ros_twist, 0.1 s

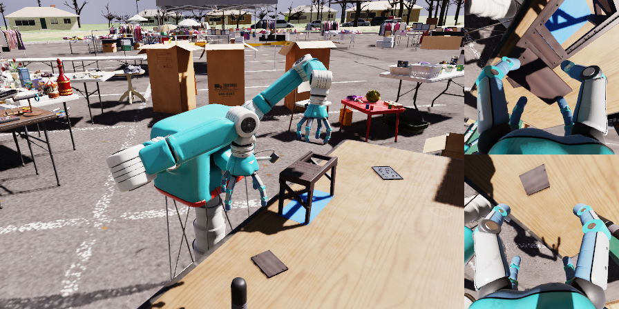R 385 -291 279, -1 0 -100, -1 -100 0, 120, tips 0 -66 123, 67 0 123, 0 67 123, -66 0 124. L 396 167 314, 0 -17 -99, 0 99 -17, 79, tips 0 46 123, 51 0 123, 0 -46 123, -50 0 123. Base. Camera 825 -938 722, -55 75 -38, 81 58 -2

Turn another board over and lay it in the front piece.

right_twist: {linear: {x: 0.000, y: 0.000, z: 0.000}, angular: {x: 0.00, y: 0.00, z: 0.00}}
right_gripper: {position: 0.120}
right_thumb: {thumb_x: 0.000, thumb_y: 0.000, thumb_z: 0.000}
right_index: {index_x: 0.000, index_y: 0.000, index_z: 0.000}
right_middle: {middle_x: 0.000, middle_y: 0.000, middle_z: 0.000}
right_ring: {ring_x: 0.000, ring_y: 0.000, ring_z: 0.000}
left_twist: {linear: {x: -0.016, y: 0.084, z: -0.089}, angular: {x: 0.31, y: -0.02, z: -0.05}}
left_gripper: {position: 0.079}
left_thumb: {thumb_x: 0.000, thumb_y: 0.000, thumb_z: 0.000}
left_index: {index_x: 0.000, index_y: 0.000, index_z: 0.000}
left_middle: {middle_x: 0.000, middle_y: 0.000, middle_z: 0.000}
left_ring: {ring_x: 0.000, ring_y: 0.000, ring_z: 0.000}
cmd_vel: {linear: {x: 0.000, y: 0.000}, angular: {z: 0.00}}
